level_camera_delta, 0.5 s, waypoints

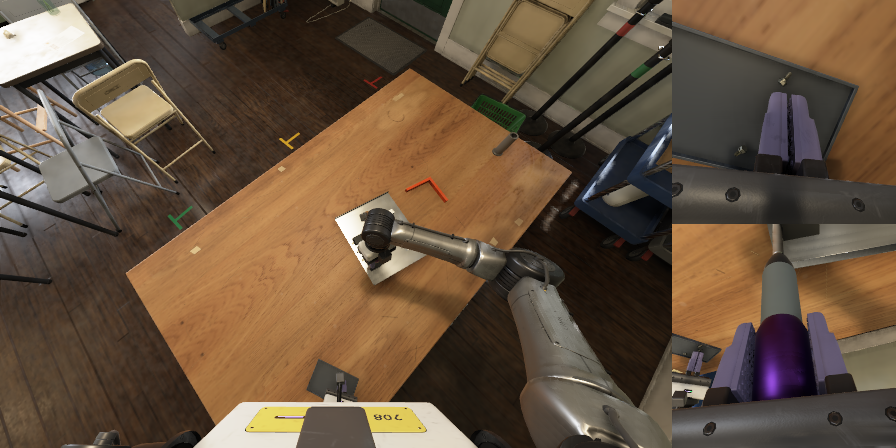R 126 687 154, 12 97 -23, 87 0 48, 36. L 18 861 -228, 10 91 40, 97 0 -25, 2. Base. Head 0 69. Camera 883, 0 93 36, 100 0 0

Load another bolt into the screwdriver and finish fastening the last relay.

R502505498501501501464 L498501499500500500498 B500500500
